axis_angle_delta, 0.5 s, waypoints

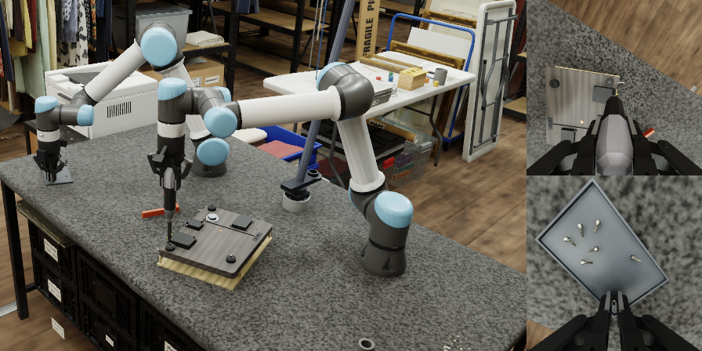R 602 -681 29, 1 -1 -100, -47 88 -1, 6. L 567 -28 267, 1 1 -100, 50 -87 0, 32. Camera 1482 1122 1032, -67 -59 -44, -69 72 9

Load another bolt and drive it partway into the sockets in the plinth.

right position: -2.0 -0.5 0.2; rotation: -0.66 0.74 -0.08 0.4; gripper: 0.4
left position: 0.0 -0.1 0.2; gripper: 2.2
